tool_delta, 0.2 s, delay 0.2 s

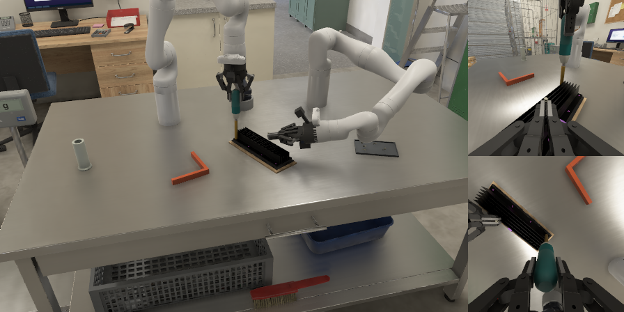R -7 575 1292, 0 100 1, -98 0 18, 31. L 128 698 1210, -95 21 21, 22 0 98, 2. Camera 778, -1 54 84, 100 2 0

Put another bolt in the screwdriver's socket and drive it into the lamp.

R499500504501500501469 L500500500500500500498
